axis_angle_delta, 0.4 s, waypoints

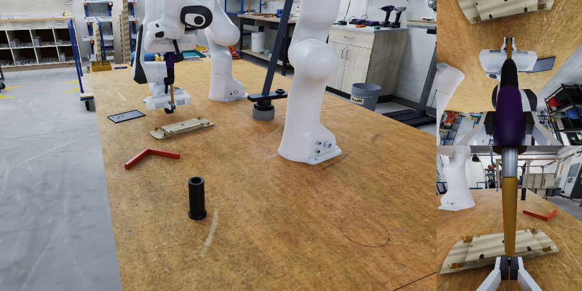R 399 -88 75, -4 99 -11, 100 4 0, 2. L 399 -77 287, 4 -46 -88, 100 8 0, 34. Camera 692 1173 509, -33 -84 -44, -93 37 0

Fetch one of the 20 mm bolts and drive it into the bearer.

right position: 0.0 0.0 0.0; gripper: 0.0
left position: 0.0 0.0 -0.5; gripper: 0.0
